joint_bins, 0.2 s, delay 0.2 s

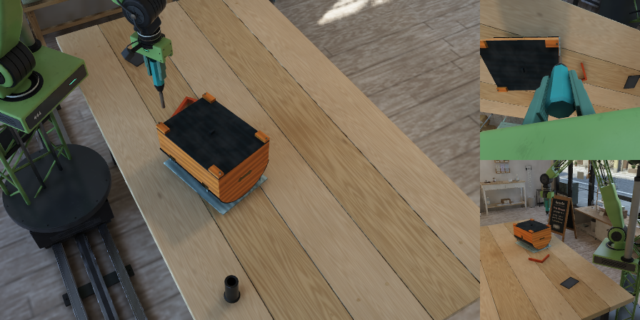R joints -3 16 115 1 49 98, 671 34 382, 0 1 -100, -100 9 0, 32. Torso joints 617. Base. Camera 1396 -870 1368, -28 57 -77, 90 44 -1

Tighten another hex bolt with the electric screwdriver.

129 129 132 128 122 127 0 128 128 128 128
